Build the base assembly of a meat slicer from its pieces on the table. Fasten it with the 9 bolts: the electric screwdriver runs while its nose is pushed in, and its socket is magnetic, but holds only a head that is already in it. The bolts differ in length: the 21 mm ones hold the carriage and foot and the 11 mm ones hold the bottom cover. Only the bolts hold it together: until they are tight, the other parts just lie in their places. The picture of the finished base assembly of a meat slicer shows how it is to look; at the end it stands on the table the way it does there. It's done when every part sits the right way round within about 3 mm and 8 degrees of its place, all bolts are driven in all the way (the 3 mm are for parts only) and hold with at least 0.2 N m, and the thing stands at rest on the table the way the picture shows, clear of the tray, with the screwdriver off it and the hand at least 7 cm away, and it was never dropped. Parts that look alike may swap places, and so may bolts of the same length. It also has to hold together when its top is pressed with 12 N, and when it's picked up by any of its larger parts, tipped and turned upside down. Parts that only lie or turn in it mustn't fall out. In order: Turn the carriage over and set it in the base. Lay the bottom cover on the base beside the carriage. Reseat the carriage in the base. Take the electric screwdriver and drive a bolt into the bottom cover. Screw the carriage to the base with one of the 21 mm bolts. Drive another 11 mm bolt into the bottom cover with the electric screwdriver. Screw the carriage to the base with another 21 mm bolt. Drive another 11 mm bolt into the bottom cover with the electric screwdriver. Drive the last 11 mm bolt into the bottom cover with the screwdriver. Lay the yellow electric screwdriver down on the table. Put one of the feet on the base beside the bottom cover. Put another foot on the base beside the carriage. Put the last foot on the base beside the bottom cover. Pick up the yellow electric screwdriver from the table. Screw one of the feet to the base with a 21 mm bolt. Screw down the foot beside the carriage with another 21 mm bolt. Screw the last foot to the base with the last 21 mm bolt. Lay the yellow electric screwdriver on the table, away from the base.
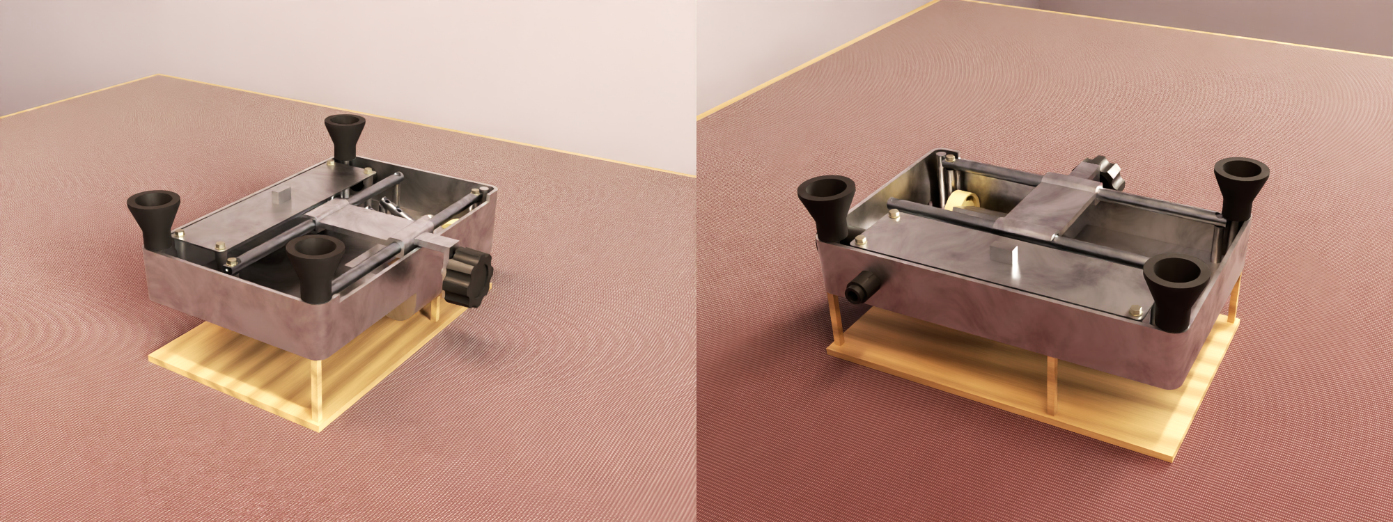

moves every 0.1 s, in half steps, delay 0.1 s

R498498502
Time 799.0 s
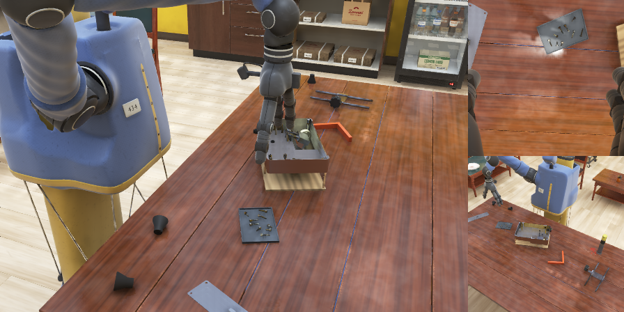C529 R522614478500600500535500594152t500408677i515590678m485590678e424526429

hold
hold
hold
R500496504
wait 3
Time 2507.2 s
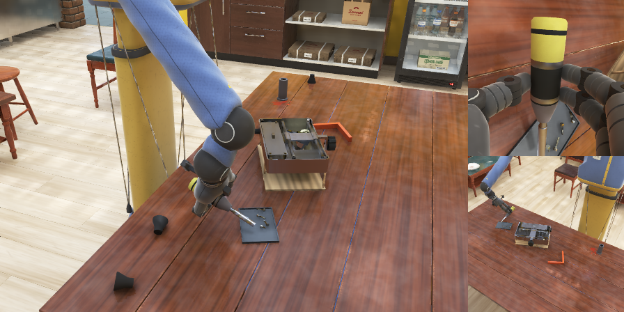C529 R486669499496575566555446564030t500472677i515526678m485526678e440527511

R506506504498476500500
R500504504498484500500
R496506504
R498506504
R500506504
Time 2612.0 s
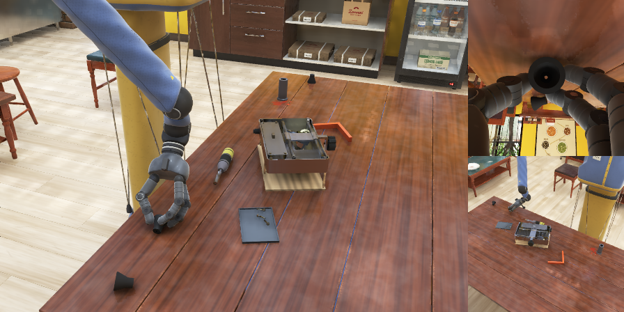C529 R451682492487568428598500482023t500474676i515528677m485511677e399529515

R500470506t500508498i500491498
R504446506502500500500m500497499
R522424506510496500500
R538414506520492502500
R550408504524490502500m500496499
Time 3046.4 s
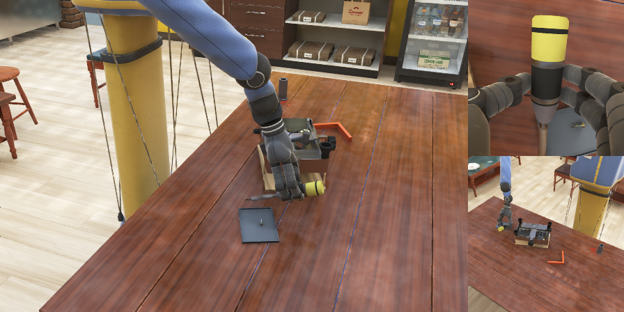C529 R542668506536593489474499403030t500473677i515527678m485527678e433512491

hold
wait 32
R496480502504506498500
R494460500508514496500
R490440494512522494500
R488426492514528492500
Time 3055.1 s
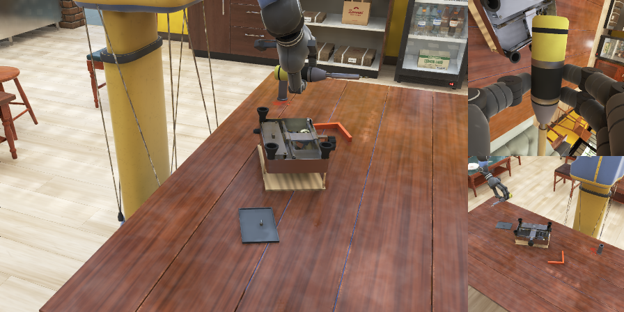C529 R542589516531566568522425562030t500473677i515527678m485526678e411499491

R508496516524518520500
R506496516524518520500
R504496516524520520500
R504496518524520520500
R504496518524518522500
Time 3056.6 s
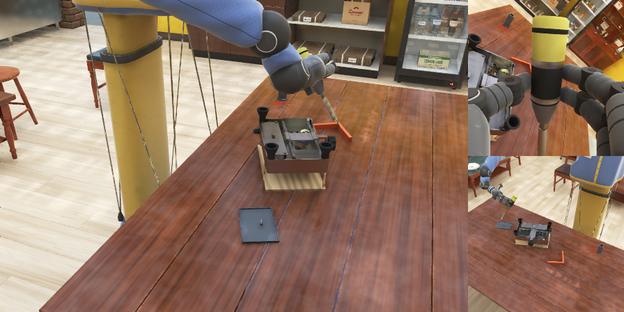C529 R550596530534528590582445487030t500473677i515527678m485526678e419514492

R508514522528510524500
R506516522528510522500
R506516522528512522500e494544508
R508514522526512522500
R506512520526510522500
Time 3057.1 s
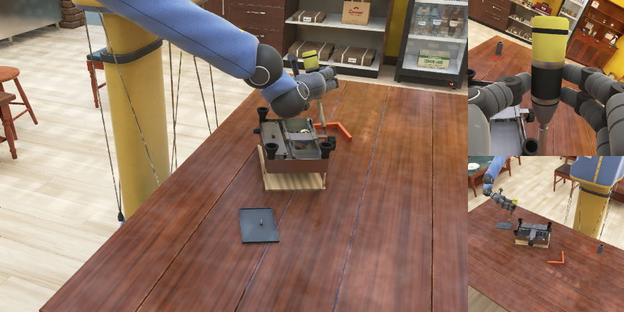C529 R552600535537513592590470468030t500473677i515527678m485526678e419524493

R506514520526510522500
R506516520524510520500
R508520516520510516500
R514524510514506512500
R516526504508504506500
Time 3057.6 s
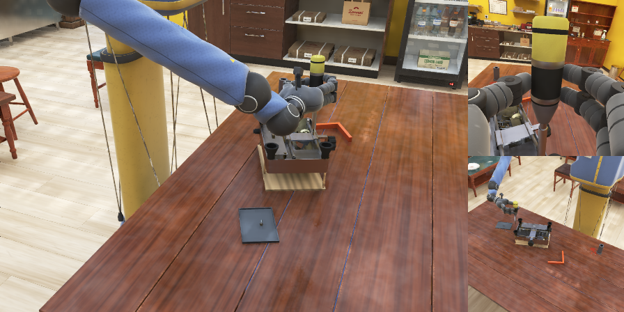C529 R555605539543501590590496457030t500473677i515527678m485526678e416537496

R518526498
R512518498
R504504500
hold
hold
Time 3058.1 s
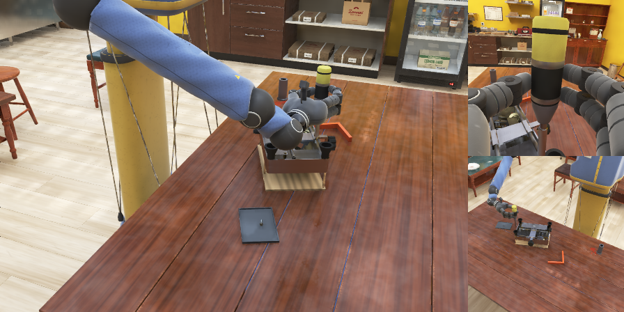C529 R559612538545498589589500455030t500473677i515527678m485526678e419543498

R498496504
hold
hold
hold
hold
hold
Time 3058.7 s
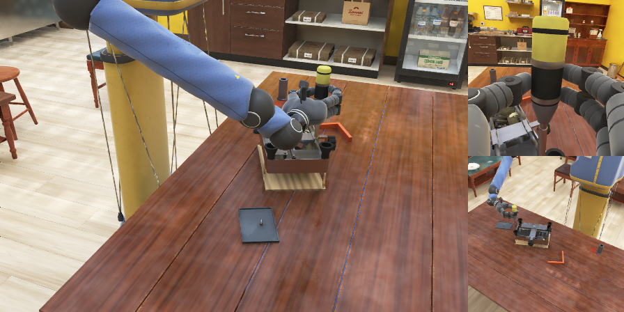C529 R558612538545499589589500455030t500473677i515527678m485526678e419543498

hold
hold
hold
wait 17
Rm500484495
hold
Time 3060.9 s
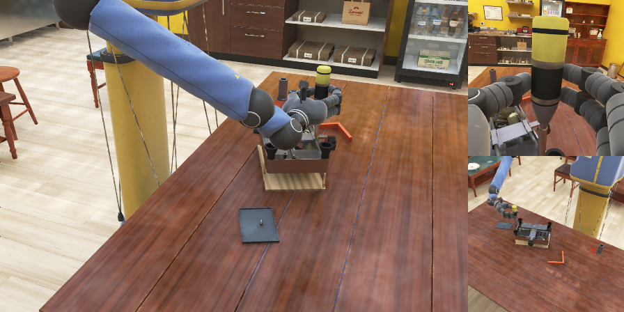C529 R558612538545499589589500455030t500473677i515527678m485527678e419543498

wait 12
Rt500522492
hold
hold
hold
hold
hold
hold
hold
R510496506
R532498510500500498500
R544504514
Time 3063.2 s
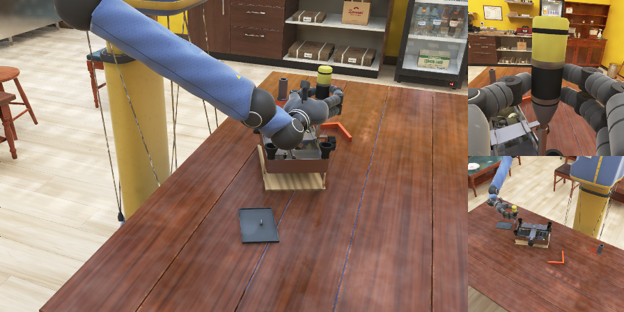C529 R560612539545498589589500455030t500473677i515527678m485527678e420543498

R536516512500500498500
R520526506
R506526500
R498522502
R496516502
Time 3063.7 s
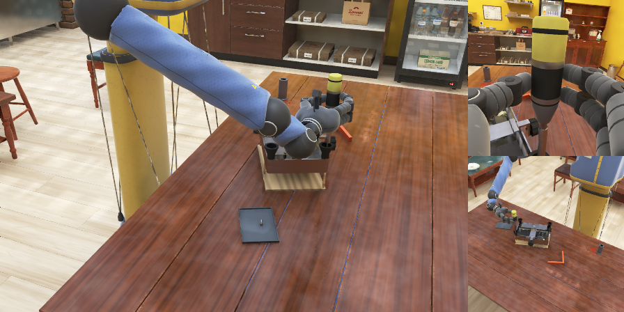C529 R567618540545498589590499455030t500473677i515527678m485527678e429549500

R496508504
R498502504
hold
hold
hold
hold
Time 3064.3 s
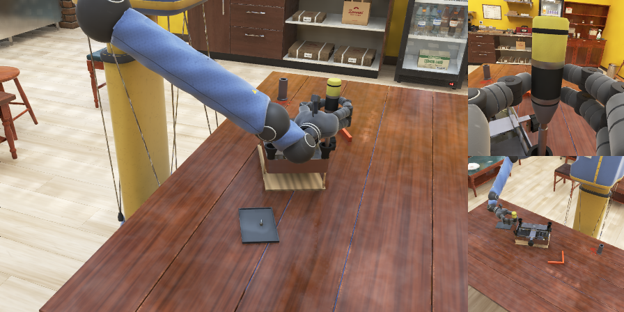C529 R567621540545498589589499455030t500473677i515527678m485527678e430550501

hold
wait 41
R498494504
R496494506
R496494508
hold
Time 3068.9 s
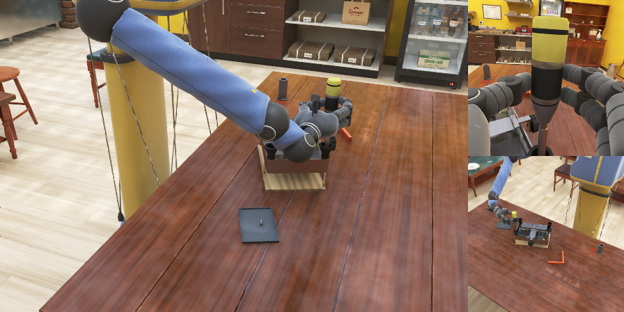C529 R567620540545498589589499455030t500473677i515527678m485527678e429550501

hold
R498496502
hold
hold
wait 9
R498496502
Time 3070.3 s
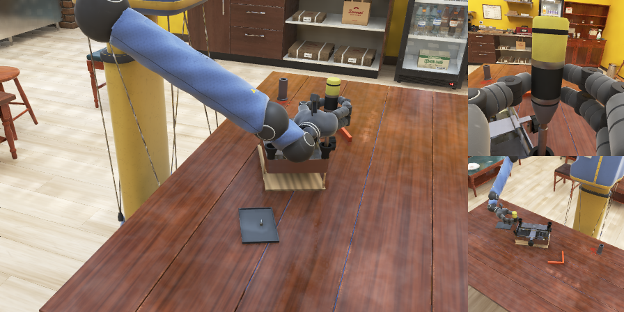C529 R566620540545498589589499455030t500473677i515527678m485527678e429550501

hold
R500496502t500522491
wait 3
Ri500483495
hold
hold
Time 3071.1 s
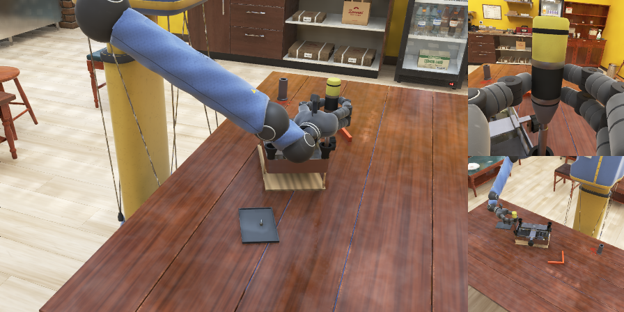C529 R566621540545498589589499455030t500474676i515527678m485527678e429550501

Rt500521492
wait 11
R498500502
R498506502
R498510504i500483494e506518498
R498494504e506504502
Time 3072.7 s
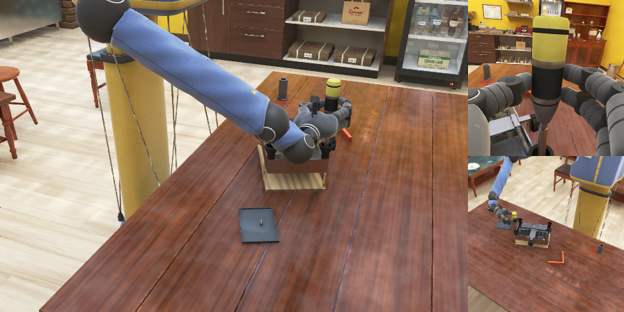C529 R566621540545498589589499455030t500474676i515527678m485527678e429551501

hold
R498494500
hold
hold
hold
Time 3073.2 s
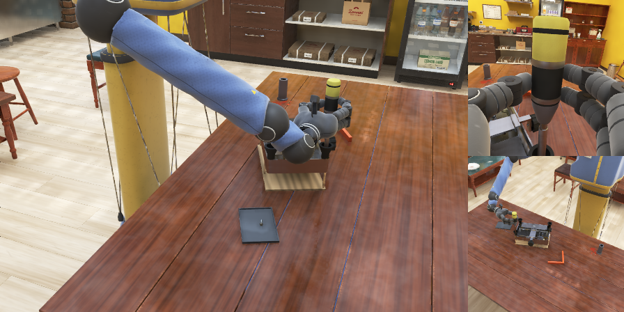C529 R566621540545498589589499455030t500474676i515527678m485527678e429551501

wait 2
R500490502
R500488502
hold
R498494504
hold
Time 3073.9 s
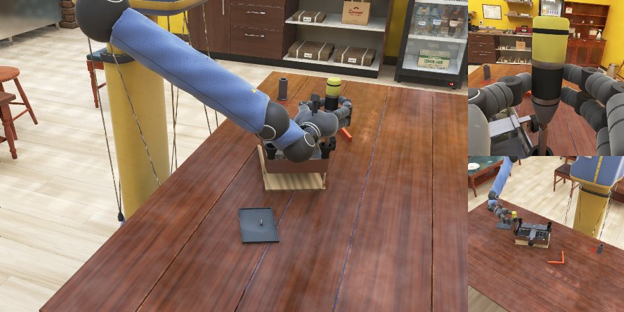C529 R566620540545498589589499455030t500474676i515527678m485527678e429550501

hold
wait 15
R498494504
hold
R496496504
R498496504
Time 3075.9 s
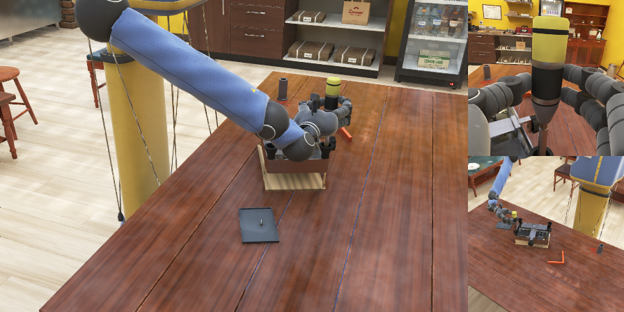C529 R566620540545498589589499455030t500474676i515527678m485527678e429550501

hold
hold
hold
hold
hold
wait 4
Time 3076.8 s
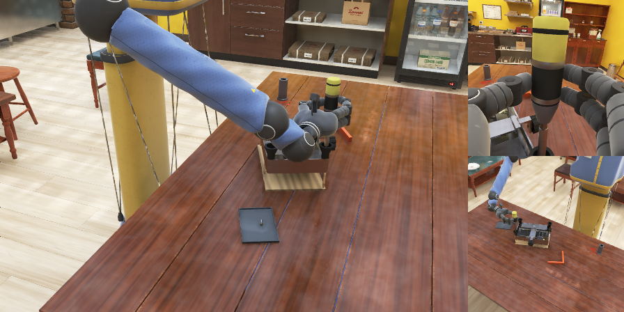C529 R566620540545498589589499455030t500474676i515527678m485527678e429550501

hold
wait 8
R498500504
R498506504
R498510502
R498510502e506518502
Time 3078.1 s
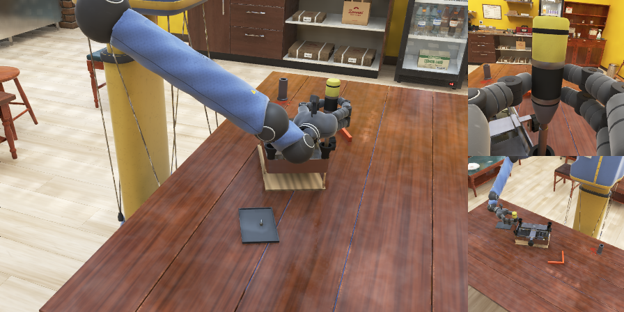C529 R566622540545498589589499455030t500474676i515527678m485527678e429551501

R498508504
hold
hold
hold
hold
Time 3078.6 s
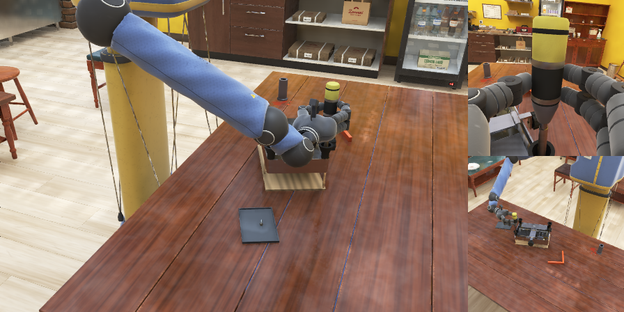C529 R566624540545498589589499455030t500474676i515527678m485527678e429553501

hold
hold
hold
hold
R500494502
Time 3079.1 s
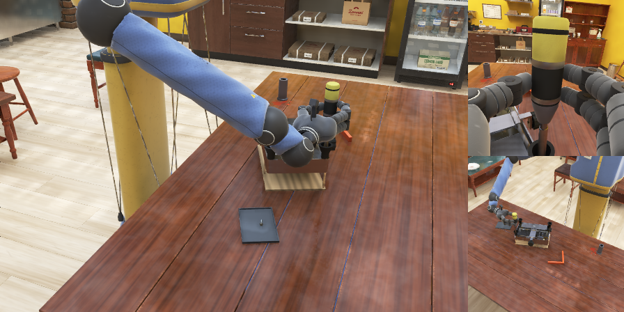C529 R566624540545498589589499455030t500474676i515527678m485527678e429553501

R500494498
R500496498
R500496500
hold
hold
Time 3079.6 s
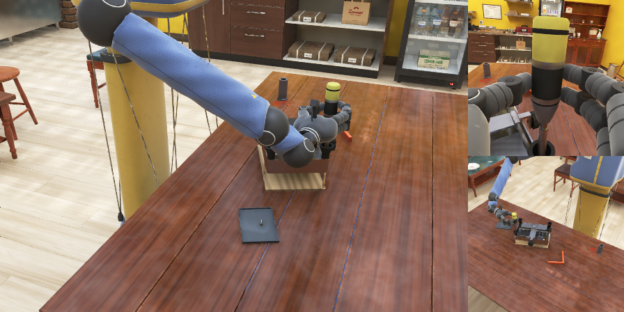C529 R566624540545498589589499455030t500474676i515527678m485527678e430553501

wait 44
R498496502
R498498502
R498502502e504514500
R498506504
R498504504
R498496502i500482494
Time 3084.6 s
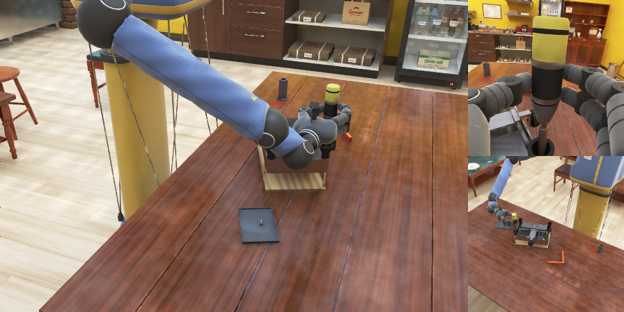C529 R566625540545498589589499455030t500474676i515527678m485527678e429554501

hold
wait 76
Rt500520493
hold
hold
hold
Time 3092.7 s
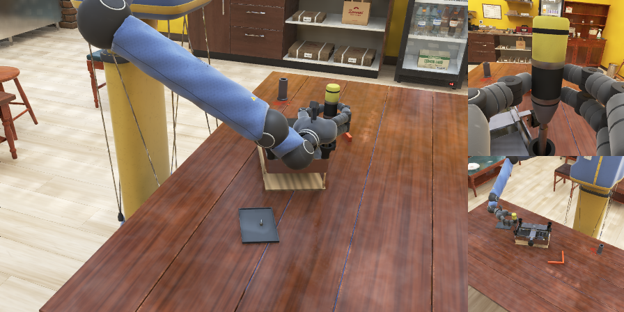C529 R566625540545498589589499455031t500474676i515527678m485527678e429554501

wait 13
R498502502
R498508502
hold
R498504502
Rt500521492
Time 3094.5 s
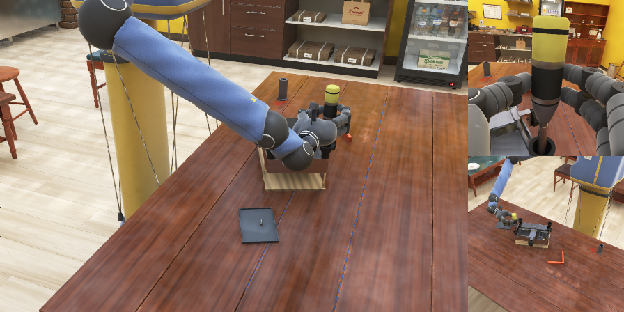C529 R566626539545497589589499455031t500474676i515527678m485527678e430555501

hold
hold
hold
hold
hold
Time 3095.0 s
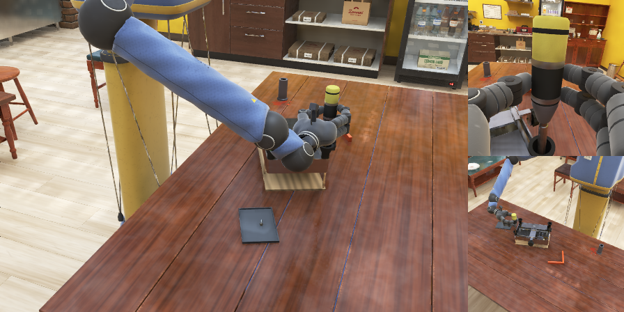C529 R566626539545497589589499455030t500474676i515527678m485527678e430555501

hold
R498500504
R498498504
R498494504
hold
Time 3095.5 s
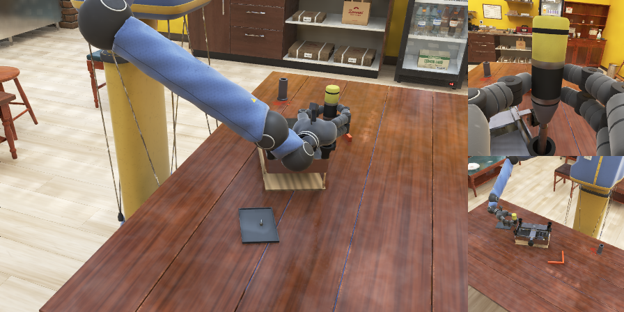C529 R566626539545497589589499455030t500474676i515527678m485527678e430555501

hold
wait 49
R498500502
hold
R500500504
R500502504
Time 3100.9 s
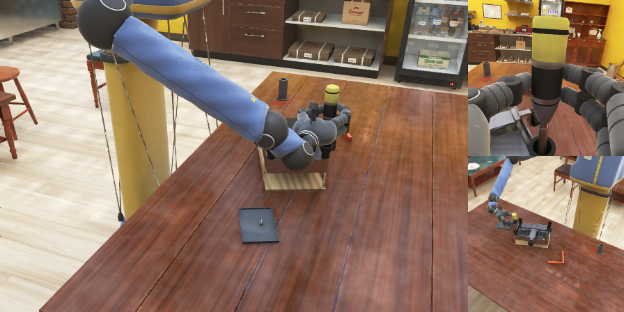C529 R566625539545498589589499455030t500474676i515527678m485527678e430554501

hold
R498500502
hold
R498502502
hold
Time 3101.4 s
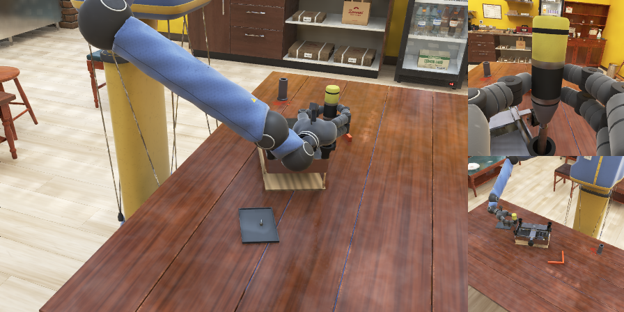C529 R566626540545498589589499455030t500474676i515527678m485527678e430555501

hold
hold
hold
R498502504
hold
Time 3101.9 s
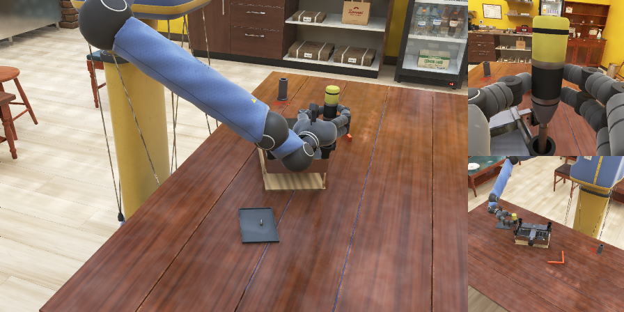C529 R566626539545497589589499455030t500474676i515527678m485527678e430555501

hold
hold
hold
R498502502
hold
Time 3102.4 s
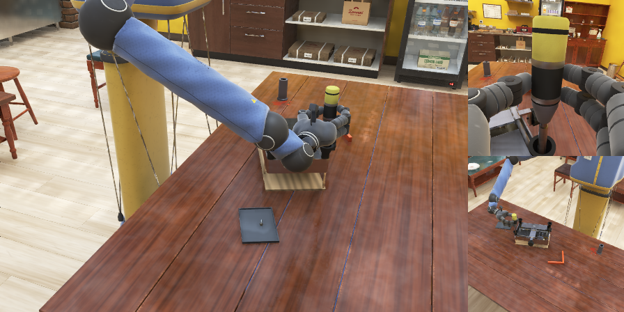C529 R566626540545498589589499455030t500474676i515527678m485527678e430555501

hold
hold
hold
hold
R498502504
